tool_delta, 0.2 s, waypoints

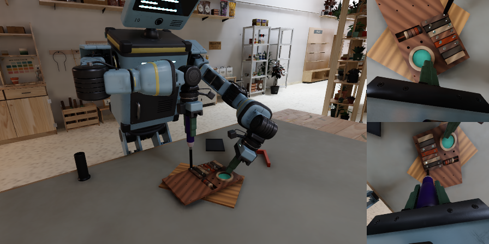R 17 279 730, 1 100 0, 45 -1 -89, 34. L 162 428 693, -53 84 6, 12 0 99, 0. Base. Camera 472, -1 31 95, 100 3 0

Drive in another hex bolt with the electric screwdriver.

R500501500500500500486 L495502508500499499501 B500500500
